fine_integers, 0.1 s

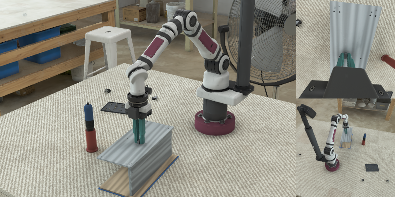R 461 -33 139, 0 -1 -100, 15 -99 1, 10. Camera 1475 824 887, -71 -57 -41, -61 79 -3
46073,-3338,13865,31278,2301,21,960

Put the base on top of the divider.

46073,-3347,13855,31273,2296,19,2214
